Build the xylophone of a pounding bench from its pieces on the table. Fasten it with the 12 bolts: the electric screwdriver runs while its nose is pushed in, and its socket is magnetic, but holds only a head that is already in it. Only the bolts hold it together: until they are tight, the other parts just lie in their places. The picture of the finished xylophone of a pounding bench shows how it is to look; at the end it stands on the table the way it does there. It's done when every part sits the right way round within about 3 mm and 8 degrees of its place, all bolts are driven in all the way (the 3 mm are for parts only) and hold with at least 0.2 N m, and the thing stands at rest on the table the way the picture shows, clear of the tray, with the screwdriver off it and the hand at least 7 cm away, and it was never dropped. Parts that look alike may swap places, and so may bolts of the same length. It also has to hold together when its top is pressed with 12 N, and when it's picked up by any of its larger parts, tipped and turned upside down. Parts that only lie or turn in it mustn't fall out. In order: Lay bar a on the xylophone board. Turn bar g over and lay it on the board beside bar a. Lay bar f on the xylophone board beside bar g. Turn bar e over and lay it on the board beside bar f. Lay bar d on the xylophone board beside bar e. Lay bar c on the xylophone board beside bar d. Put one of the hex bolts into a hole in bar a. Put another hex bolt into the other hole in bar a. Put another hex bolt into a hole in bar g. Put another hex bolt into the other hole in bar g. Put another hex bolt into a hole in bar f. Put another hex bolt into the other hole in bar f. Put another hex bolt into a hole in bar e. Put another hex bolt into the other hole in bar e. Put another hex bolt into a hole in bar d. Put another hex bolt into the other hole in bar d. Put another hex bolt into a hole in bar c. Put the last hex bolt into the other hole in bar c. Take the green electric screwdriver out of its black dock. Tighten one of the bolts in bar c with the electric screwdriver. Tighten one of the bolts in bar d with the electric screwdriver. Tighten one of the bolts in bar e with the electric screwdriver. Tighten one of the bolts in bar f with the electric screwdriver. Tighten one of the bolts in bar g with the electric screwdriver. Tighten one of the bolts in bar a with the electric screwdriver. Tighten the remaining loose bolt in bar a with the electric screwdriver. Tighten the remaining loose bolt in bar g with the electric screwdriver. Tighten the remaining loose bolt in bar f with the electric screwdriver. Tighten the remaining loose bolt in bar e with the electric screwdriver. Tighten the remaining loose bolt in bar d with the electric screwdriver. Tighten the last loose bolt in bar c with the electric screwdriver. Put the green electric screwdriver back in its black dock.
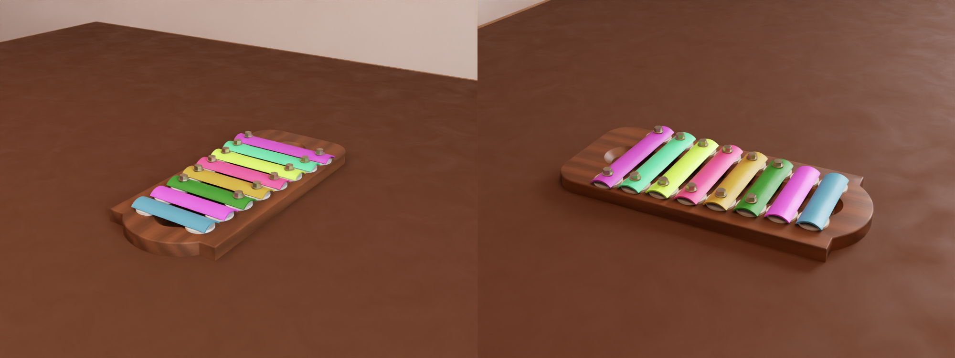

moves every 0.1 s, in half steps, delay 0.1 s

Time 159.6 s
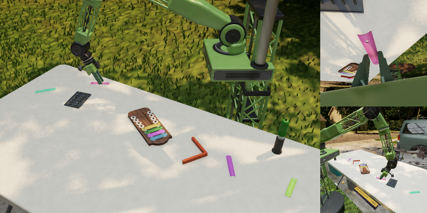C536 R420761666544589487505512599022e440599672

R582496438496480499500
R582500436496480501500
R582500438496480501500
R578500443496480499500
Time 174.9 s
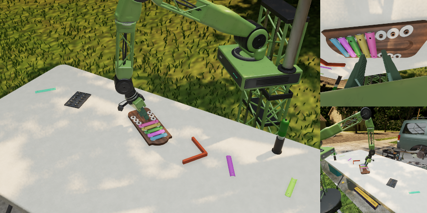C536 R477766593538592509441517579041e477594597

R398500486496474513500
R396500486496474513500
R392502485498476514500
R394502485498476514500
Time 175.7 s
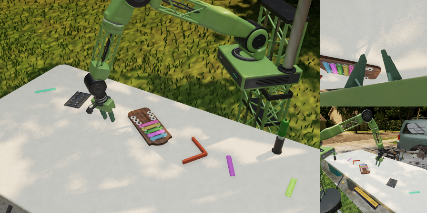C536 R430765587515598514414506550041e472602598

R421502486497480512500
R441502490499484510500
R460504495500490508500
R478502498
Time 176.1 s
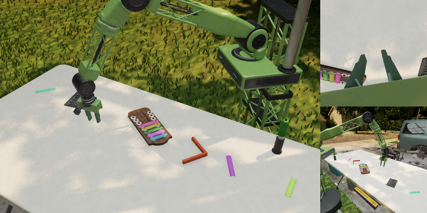C536 R414766585506599514407500538041e470606598

hold
hold
hold
hold
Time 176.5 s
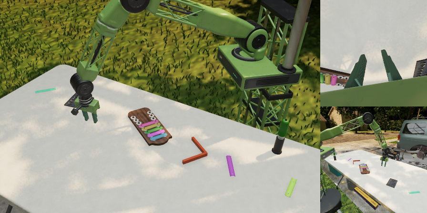C536 R412766584505599514407499537041e470606598

hold
B497502500
B494505499
B491509498
B487512498
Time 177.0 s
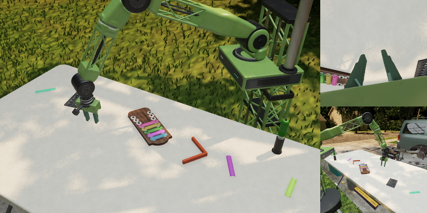C536 R415766583505599514407499537041e473606597

B484514497
B481517497
B478520497
B475523496
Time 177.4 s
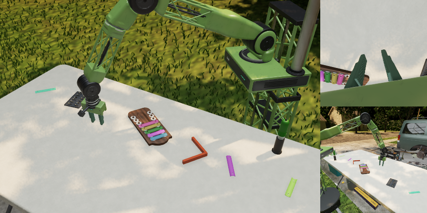C536 R422766581505599514408499538041e479606594

B472525495
B470527495
B467529495
B463531494
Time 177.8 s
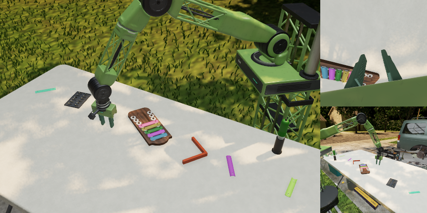C536 R438766574505599514408499540041e497606586

B461534494
B459536494
B456537493
B454539492
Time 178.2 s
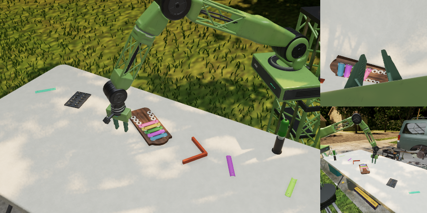C536 R458766567505599514409499541041e516606577

B452541492
B450541493
B448542492
B447543492
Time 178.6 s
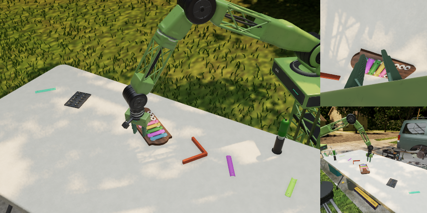C536 R481766557506599514410499544041e540606566

B445543492
B444544491
R500500500 B443545491
B442544491
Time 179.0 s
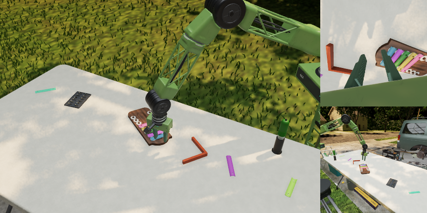C536 R507766547506599514411499546041e566606555

B441544491
B441544491
B441543492
B441542492
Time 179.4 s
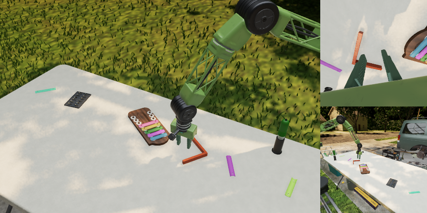C536 R534766537506599514412499548041e594606543

B441542491
B441541491
B442540492
B443539492
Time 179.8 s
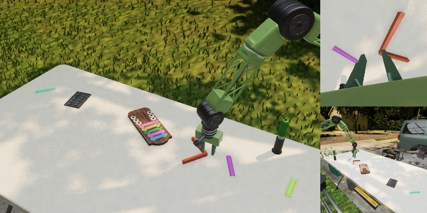C536 R561766527507599513414499551041e620606531

B444537492
B446536492
B447535492
B449532493
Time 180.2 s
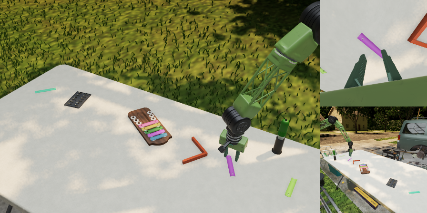C536 R582766518507599513415499553041e639606523

B451531493
B454529493
B456527494
B458526494
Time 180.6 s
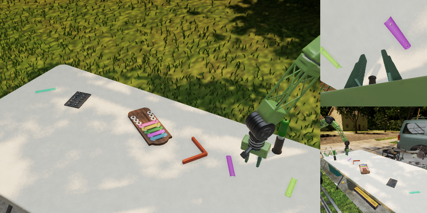C536 R606766510507599513416499555041e665606511

B461524494
B464521495
B467519496
B471518496
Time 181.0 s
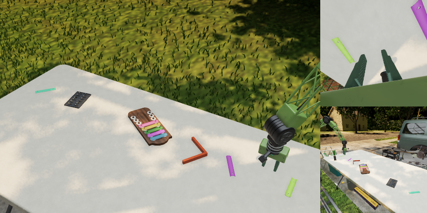C536 R620766505507599513417499556041e678606506

B474515496
B477512497
B482511497
B485509498
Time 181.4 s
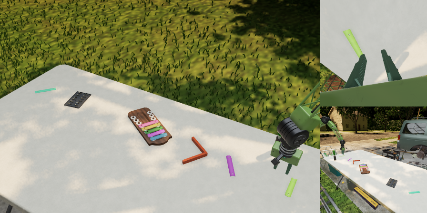C536 R632766500507599513418499557041e691606500

B488507499
B492505499
hold
hold
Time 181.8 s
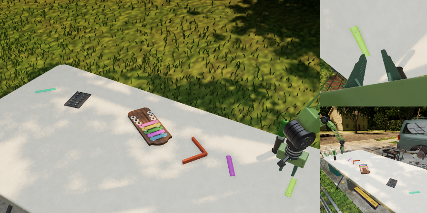C536 R636766498508599513418499557041e695606498

hold
hold
hold
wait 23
R502502499502498507500
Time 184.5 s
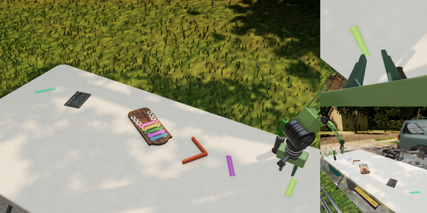C536 R635766499508599513418499557041e695606499

R502506499505496514500
R507508498504494522500
R509510496499492527500
R510510494493492527500
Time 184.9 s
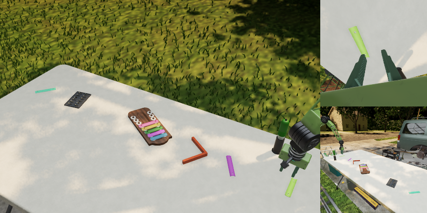C536 R636767498495599515417487554041e697602497

R510510492487492525490
R511510491483494518500
R508506494482496512500
R504506499484498512500
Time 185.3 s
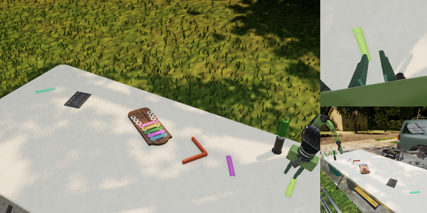C536 R638769496478597504417479552031e698600500

R507506498483498510500
R510508494477498508500
R512510493470496504500
R513512491462496502500
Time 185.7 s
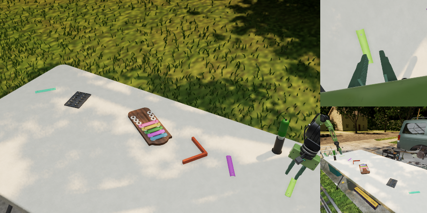C536 R639770496471595491418480553031e697600506

R515514492458496501500
R510512494467498499500
R505508495474498497500
R505508495480498497500
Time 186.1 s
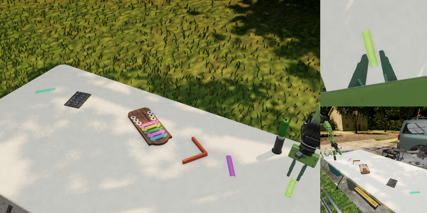C536 R641773493471590467417494555031e694605517

R504512499488500499500
R505512497494500498500
R504510499
R500508500
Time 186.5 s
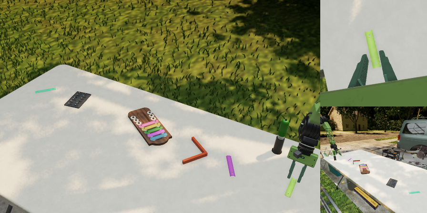C536 R642776493473587459416499555031e692608519

R500508500
hold
R500502500
R500502500
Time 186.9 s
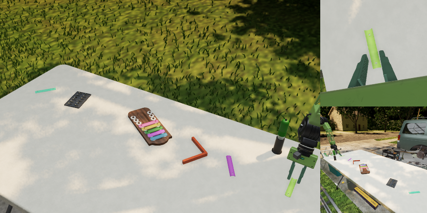C536 R642777493473587459416499555031e692609519

hold
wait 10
R500502500
R500508500
R500514500
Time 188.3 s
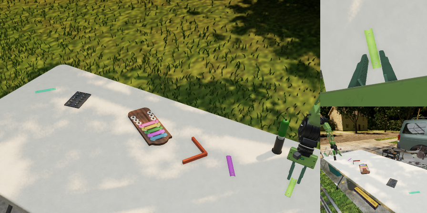C536 R642777493473587459416499555031e692610519

R500514500
R500508500499498502500
R500504500
R500502500500500500500
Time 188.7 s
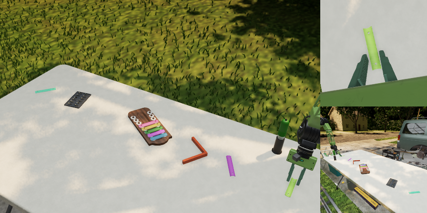C536 R643780493473587459416499554031e691612519

R500502500
hold
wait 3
R500498500
hold
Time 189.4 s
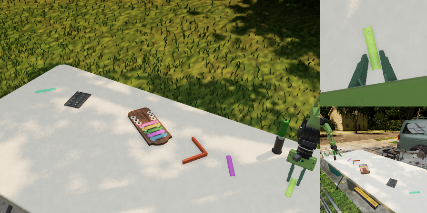C536 R643780493473587459416499554031e691612519

hold
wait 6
R500500500500500500486
hold
hold
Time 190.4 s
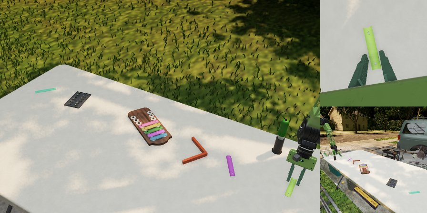C536 R643780493473587459416499554025e691612519

hold
hold
R500498500500500500493
hold
R500500500500500500504
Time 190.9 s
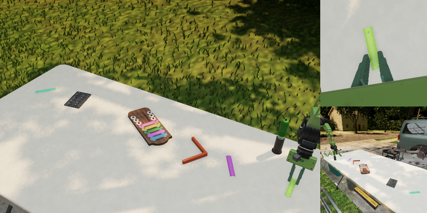C536 R643780493473587459416499554022e691612519

hold
hold
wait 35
R499496502
R499484502
